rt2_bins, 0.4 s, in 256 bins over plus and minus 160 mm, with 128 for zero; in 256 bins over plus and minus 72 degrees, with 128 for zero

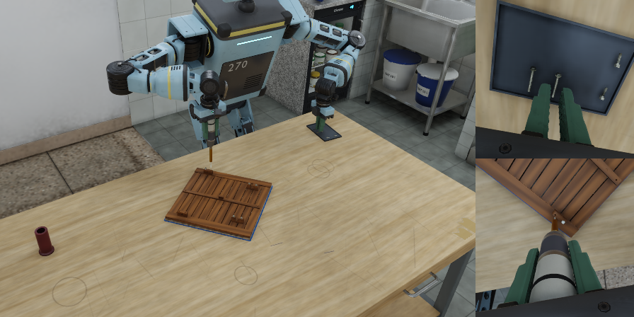R 330 -321 204, 1 0 -100, 2 -100 0, 31. L 305 276 29, 0 0 -100, 100 -9 0, 12. Base. Camera 1628 -1096 1143, -67 47 -57, 56 83 3

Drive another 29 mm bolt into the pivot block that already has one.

0 130 127 127 128 128 128 252 128 128 128 128 128 128 228 128 128 128
